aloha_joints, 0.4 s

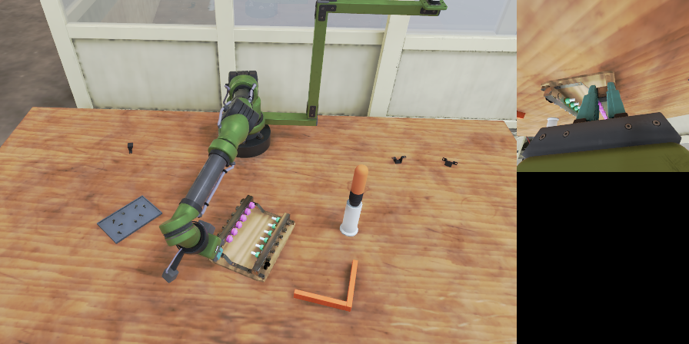R joints -7 69 -40 45 -7 129 134, 494 -39 53, -43 18 -88, -38 -93 -1, 19. Camera 1109 109 884, -74 -4 -68, -6 100 0
[-0.117, 1.210, -0.697, 0.788, -0.129, 2.254, 2.346, 0.21]

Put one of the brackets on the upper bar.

[-0.117, 1.211, -0.697, 0.788, -0.128, 2.253, 2.346, 0.37]
